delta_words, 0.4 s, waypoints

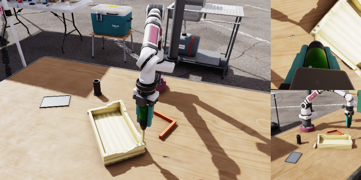R 43 520 563, 0 100 -1, -85 0 53, 33. Camera 688, 1 56 83, 100 -2 0

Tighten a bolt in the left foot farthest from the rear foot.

R up 2 away 1 tipaway 0 close 33
